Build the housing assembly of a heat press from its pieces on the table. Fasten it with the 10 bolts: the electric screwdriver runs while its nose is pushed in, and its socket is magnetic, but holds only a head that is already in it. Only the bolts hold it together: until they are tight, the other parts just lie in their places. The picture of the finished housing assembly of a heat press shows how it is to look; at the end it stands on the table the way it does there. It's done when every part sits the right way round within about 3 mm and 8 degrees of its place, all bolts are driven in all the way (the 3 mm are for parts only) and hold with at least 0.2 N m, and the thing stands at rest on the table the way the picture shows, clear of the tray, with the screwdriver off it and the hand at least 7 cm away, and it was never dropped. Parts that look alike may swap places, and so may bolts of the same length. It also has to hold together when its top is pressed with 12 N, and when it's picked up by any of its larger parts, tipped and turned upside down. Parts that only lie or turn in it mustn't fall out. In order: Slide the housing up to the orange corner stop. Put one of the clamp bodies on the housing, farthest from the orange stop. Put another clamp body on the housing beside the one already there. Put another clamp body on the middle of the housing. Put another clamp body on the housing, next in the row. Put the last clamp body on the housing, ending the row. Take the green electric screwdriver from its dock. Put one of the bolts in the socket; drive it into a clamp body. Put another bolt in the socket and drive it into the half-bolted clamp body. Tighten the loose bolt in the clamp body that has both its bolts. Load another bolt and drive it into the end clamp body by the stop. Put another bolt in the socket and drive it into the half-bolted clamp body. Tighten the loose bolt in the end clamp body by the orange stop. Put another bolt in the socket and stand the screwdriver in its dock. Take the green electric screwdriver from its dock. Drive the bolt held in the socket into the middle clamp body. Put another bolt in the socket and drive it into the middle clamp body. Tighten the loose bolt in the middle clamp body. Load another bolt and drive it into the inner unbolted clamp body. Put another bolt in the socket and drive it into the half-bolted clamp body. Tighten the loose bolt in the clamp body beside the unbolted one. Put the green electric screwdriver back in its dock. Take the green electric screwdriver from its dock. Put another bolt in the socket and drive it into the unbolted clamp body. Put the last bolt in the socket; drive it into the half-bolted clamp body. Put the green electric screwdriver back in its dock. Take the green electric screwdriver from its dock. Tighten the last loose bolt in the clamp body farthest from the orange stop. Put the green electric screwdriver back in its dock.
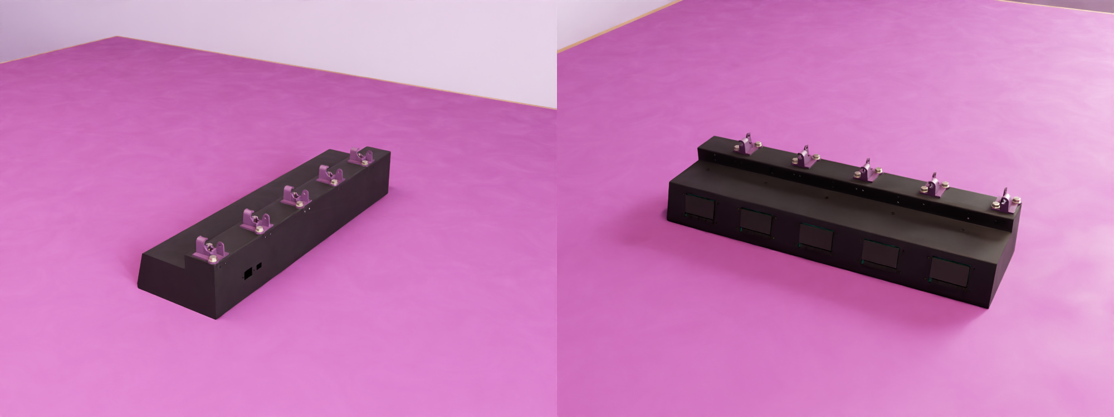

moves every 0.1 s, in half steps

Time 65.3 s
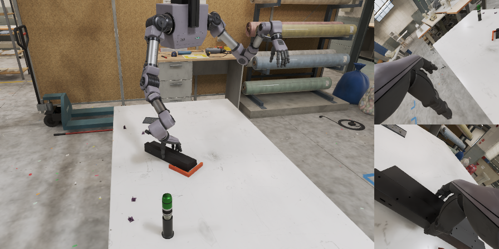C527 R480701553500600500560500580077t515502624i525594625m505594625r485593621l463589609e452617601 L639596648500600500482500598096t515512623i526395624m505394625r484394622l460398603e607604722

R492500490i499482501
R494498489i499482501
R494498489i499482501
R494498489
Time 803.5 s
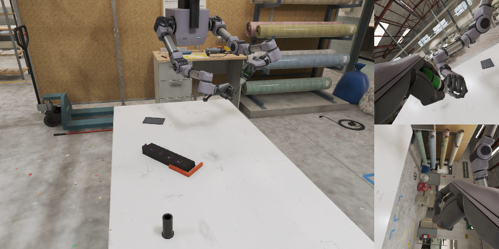C527 R578648629584551483533476591000t516542608i521549609m505545563r488543556l472540551e493613683 L591615636456588483581547535029t515476624i522432625m505432625r488457556l472460551e593586718

R497508497 Li500514496m499515494
R491518495 Li500514496m499515494
R487528494 Li500514496m499515494
R484536494 Li500514496m499515494
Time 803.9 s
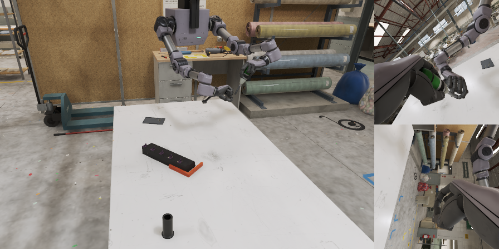C527 R576652629584551483533476591000t516542608i521549609m505545563r488543556l472540551e493612682 L591615636456588483581547535029t515476624i522432625m505432625r488457556l472460551e593586718

R484534494 Li500514496m499515494
R487524494 Li500514496m499515494
R494512497 Li500514496m499515494
Li500514496m499515494
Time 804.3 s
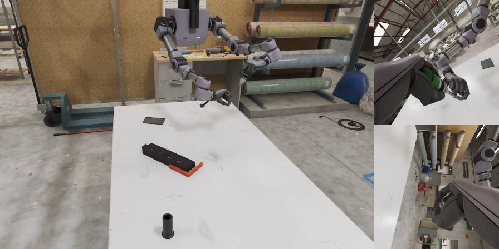C527 R574658628584551483533476591000t516542608i521549609m505545563r488543556l472540551e492610679 L591615636456588483581547535029t515476624i522432625m505432625r488457556l472460551e593586718

Li500514496m499515494
Li500514496m499515494
Li500514496m499515494
Li500514496m499515494
Li500514496m499515494
Li500514496m499515494
Li500514496m499515494
Li500514496m499515494
Li500514496m499515494
Li500514496m499515494
Li500514496m499515494
Li500514496m499515494
Li500514496m499515494
R499500499 Li500514496m499515494
R494502500501504501500t500502499i500498498m500500503r500499502l500499501 Li500514496m499515494
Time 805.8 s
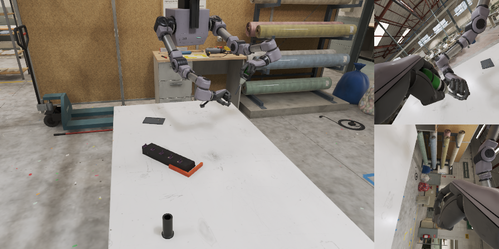C527 R574658628584551482533476591000t516542608i521549609m505545563r488543556l472540551e492610679 L591615636456588483581547535029t515476624i522432625m505432625r488457556l472460551e593586718

R486504504504508501500t500497500i500504500m500499506r500499505l500499504 Li500514496m499515494
R474510511509516502500t500494501i501507501m500499510r500497507l501497506 Li500514496m499515494
R461512516511522502500t500494501i501507501m500499508r500498508l501498506 Li500514496m499515494
R453514519514528502500m500500506l500499504 Li500514496m499515494
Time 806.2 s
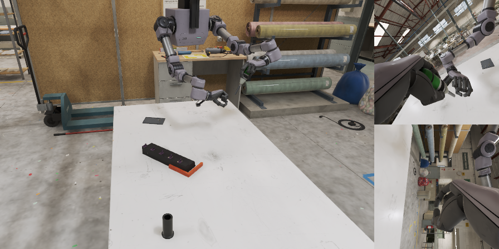C527 R567660630580554475546471584000t516537608i522556610m505543573r489540564l473537558e485621688 L591615636456588483581547535029t515476624i522432625m505432625r488457556l472460551e593586718

R447514517516530503500m500500502l500500503 Li500514496m499515494
R446512518519532503500 Li500514496m499515494
R446512518517532502500 Li500514496m499515494
R447512520516532503500 Li500514496m499515494
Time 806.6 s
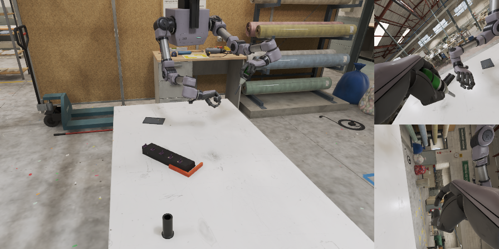C527 R555663633571561465565463567000t515536608i522557610m505543574r489540566l473537560e473633702 L591615636456588483581547535029t515476624i522432625m505432625r488457556l472460551e593586718

R449512518516532503500 Li500514496m499515494
R450512514517530502500 Li500514496m499515494
R450514511516530503500 Li500514496m499515494
R450516511517532505500 Li500514496m499515494
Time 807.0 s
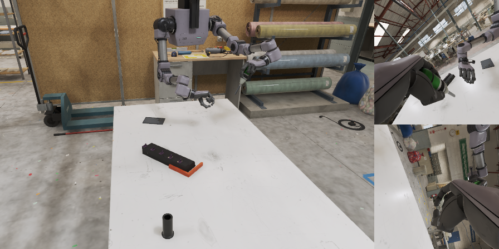C527 R543666636560568457579458545000t515536608i522557610m505543574r489540566l473537560e463638715 L591615635456588483581547535029t515476624i522432625m505432625r488457556l472460551e593586718

R453516514517532505500 Li500514496m499515494
R450514514516532503500 Li500514496m499515494
R448514515516530503500 Li500514496m499515494
R447516517517532505500 Li500514496m499515494
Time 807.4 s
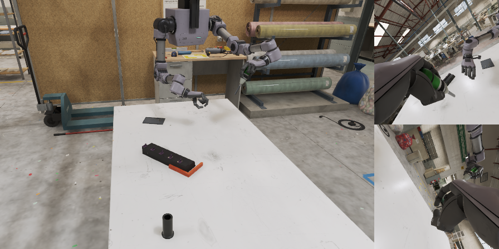C527 R531669639547575454588457519000t515536608i522557610m505543574r489540566l473537560e456641726 L591615636456588483581547535029t515476624i522432625m505432625r488457556l472460551e593586718

R450516514517532505500 Li500514496m499515494
R451514512516530503500 Li500514496m499515494
R451514510516530503500 Li500514496m499515494
R451516512517532505500 Li500514496m499515494
